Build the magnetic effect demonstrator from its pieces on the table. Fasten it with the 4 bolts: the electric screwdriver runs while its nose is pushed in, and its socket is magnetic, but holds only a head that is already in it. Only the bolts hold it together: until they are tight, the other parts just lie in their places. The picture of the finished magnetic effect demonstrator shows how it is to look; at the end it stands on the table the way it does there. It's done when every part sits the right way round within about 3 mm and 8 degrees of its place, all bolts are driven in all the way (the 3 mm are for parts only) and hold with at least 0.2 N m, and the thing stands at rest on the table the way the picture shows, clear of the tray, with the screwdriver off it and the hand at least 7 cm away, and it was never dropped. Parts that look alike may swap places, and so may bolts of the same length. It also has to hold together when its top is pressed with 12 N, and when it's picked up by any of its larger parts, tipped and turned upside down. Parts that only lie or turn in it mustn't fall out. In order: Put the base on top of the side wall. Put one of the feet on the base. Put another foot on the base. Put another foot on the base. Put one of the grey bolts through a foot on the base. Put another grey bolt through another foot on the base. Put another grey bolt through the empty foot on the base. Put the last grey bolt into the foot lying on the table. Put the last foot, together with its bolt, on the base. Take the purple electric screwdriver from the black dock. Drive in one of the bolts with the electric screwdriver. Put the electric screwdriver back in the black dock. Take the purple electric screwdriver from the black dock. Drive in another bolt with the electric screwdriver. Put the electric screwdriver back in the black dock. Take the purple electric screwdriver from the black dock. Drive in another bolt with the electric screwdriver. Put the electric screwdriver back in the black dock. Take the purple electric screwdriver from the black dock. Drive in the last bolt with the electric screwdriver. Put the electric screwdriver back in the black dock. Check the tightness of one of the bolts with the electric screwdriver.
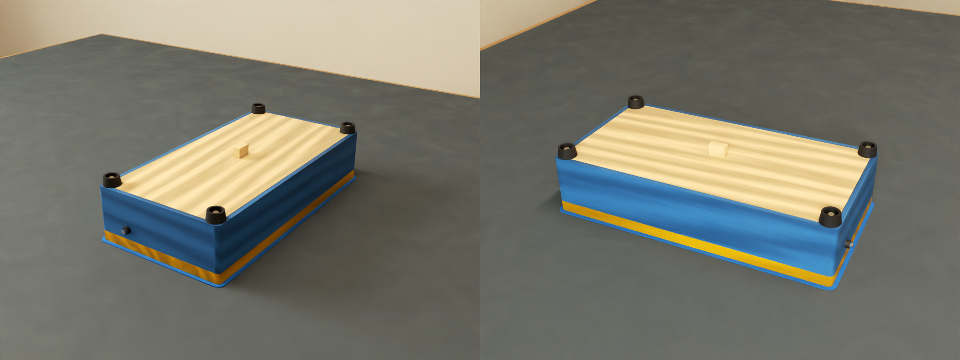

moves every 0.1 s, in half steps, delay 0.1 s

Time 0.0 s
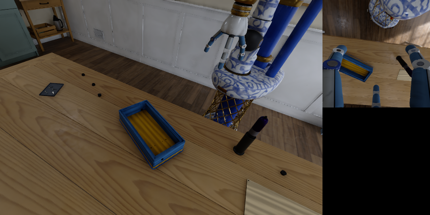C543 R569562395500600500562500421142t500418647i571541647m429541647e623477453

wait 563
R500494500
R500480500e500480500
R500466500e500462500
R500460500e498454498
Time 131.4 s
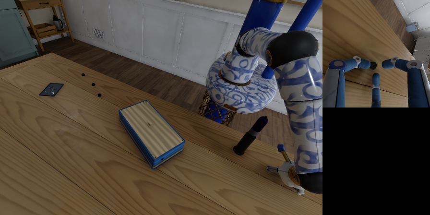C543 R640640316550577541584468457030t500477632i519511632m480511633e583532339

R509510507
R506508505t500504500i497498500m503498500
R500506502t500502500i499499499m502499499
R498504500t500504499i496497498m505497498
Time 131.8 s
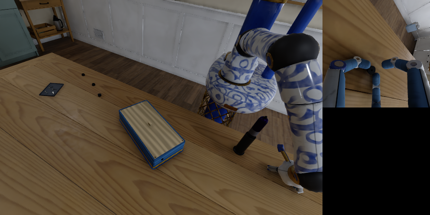C543 R642642317550577541584468457026t500479632i518510632m482510633e583533339

R498502498t500504498i495497497m506497497
R498502498498500502500
R500498500491500509500i496498499
R502494502484500518500t500503499m503497498
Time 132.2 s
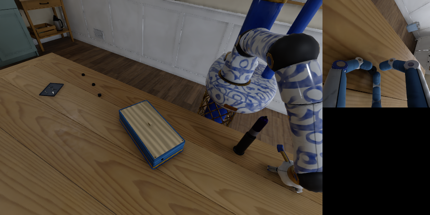C543 R641642317547579539585470458019t500481631i513507630m486510631e584531339

R504496502479500526500i498499500
R504500502477500528500t500504499m503496498
R504500502477500530500i498499500
R504500502477500530500i499500500m502495499
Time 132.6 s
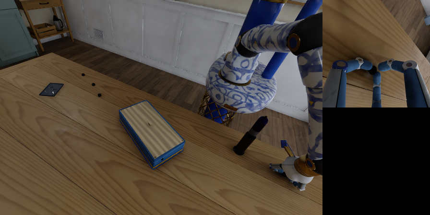C543 R641643317531592525590481461017t500482632i512507630m486510631e595519341

R504500504475500530500t500502499i500500501
R504500504475500530500i502501501m501496499
R504502504477500530500t500501500m500497500
R504502502477500530500i503502501
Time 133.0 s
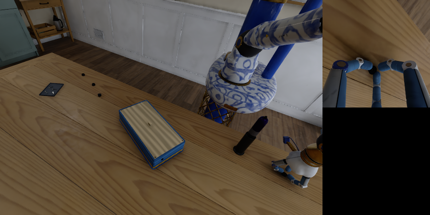C543 R641643317511599509593493463017t500482632i512507631m485510632e613510346

R504504502475500530500m499498500
R504504502477500530500t500501500i502501501
R504504502481500524500t500501500
R506502503488500517500
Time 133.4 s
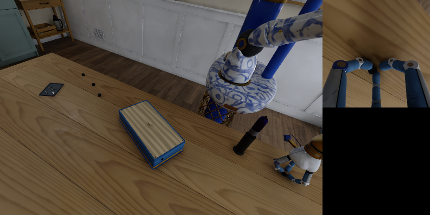C543 R641643317492599493593505463020t500482632i514508631m484509632e635507355

R506504505495500508500m501499499
R508504505502500498500
R506506505507500493500m502499499
R506506505509498489500i499500499m502498499
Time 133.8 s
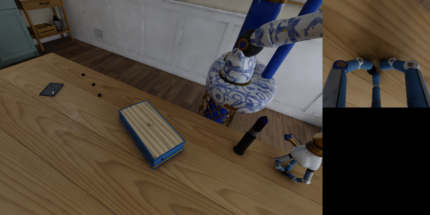C543 R643644318491599493593506463020t500482632i515508632m484509632e637507355

R506506505512498485500t500502499
R504504504514500485500i499499499m502499499
R504502504t500500499i500500501m500501500
R506500505t500497500i503502501m497502501
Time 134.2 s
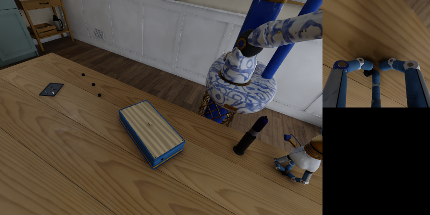C543 R644645319499600500593501464017t500483631i514508631m486508631e628508351

R506498505t500491501i508505502m491505502
R502496502500500498500i508505501
R498488500
R494482495
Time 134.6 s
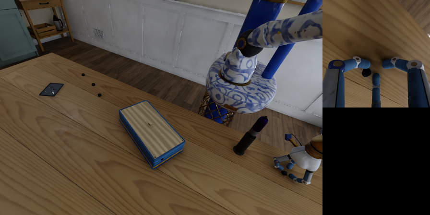C543 R645644319500600500593500464034t500475632i521513633m478512633e628507351

R487480491
R481480486
R481484486
R485488488
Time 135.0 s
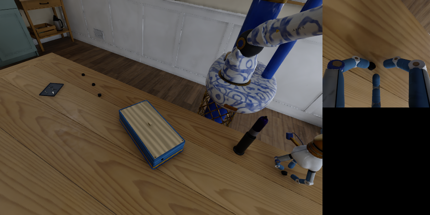C543 R641640317500600500593500464036t500474632i522513633m478513633e624505352

R491492493
hold
R500500500
hold
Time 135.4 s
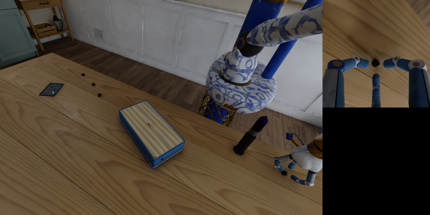C543 R640639316500600500593500464036t500474632i522513633m478513633e623505352

hold
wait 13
R498500500500504500500
R496500502500518500500
R495500506500528500500
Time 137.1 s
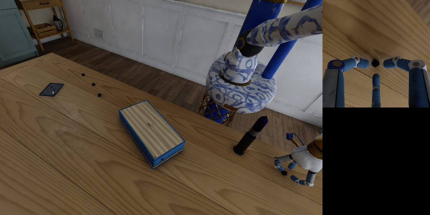C543 R640639316500600500591500459036t500474632i522513633m478513633e623505352

R495500506500534500500
R495502506500536500500
R495504506500530500500
R497510506500522500500
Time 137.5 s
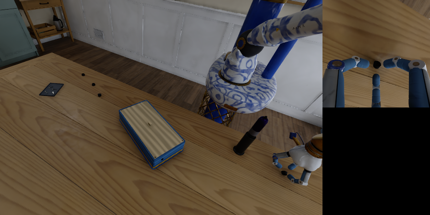C543 R639640317500600500579500438036t500474632i522513633m478513633e625504353

R500518504
R500520504
R503512508500500500500
R505504513
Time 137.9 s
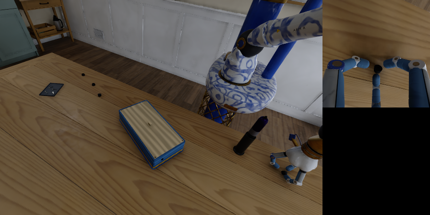C543 R639643319500600500575500434036t500474632i522513633m478513633e626506351

R505496513
R505494513
R507492515
R507490511t500505500i496498500m504498500
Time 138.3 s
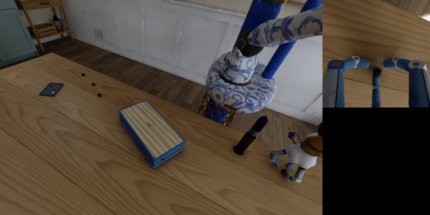C543 R640642321500600500575500434036t500474632i522513633m478513633e628505353

R504486500t500503500i498498499m503499499
R501482490t500505498i495497497m506497497
R502482484t500504498i495497497m506497497
R501484486
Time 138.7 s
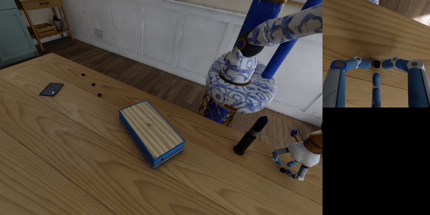C543 R641639320500600500576500434025t500479631i518510630m483510631e627503354

hold
Rt500502500i498499500m502499499
Rt500498502i502501503m497502503
hold
hold
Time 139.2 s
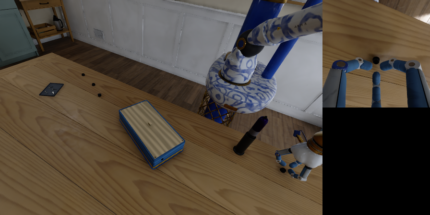C543 R641638319500600500576500434022t500481631i516509631m484509631e627503354

hold
Rm499500500
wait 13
Rt500501500
R500506500
R500516502
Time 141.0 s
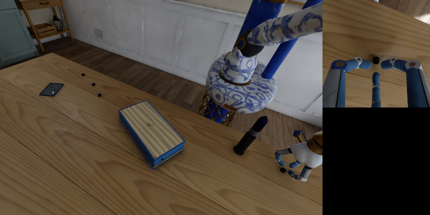C543 R641638319500600500576500434025t500480633i518510633m482510633e627503354

R502520502
R502522502
R500518500
R498512500
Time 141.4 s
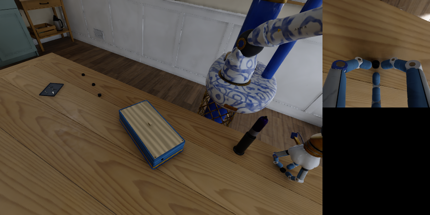C543 R641643320500600500576500434025t500480633i518510633m482510633e628506352

R498508500
R500508500
R500508500
hold
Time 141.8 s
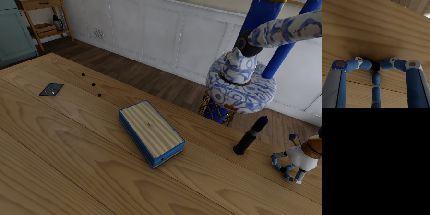C543 R641645320500600500576500434025t500480633i518510633m482510633e628508351

R500500500
Rt500503500i497498500m503498500
Rt500505500i496497500m505497500
Ri496497500
Rt500504500i495497500m505497500
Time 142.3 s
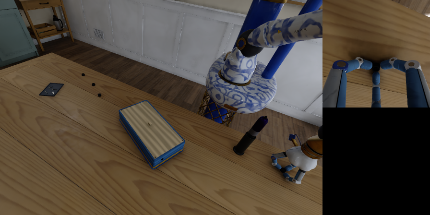C543 R641645320500600500576500434019t500483633i515508633m485509633e628508351

Rt500504500i495498500m505497500
Rt500499500i500500499m502499500
Rt500501498i497498497m503499497
Rt500503497i494497495m505497495
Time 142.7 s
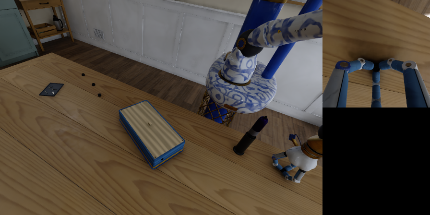C543 R641645320500600500576500434015t500484633i514508633m487507633e628508351

hold
hold
Ri495497497
hold
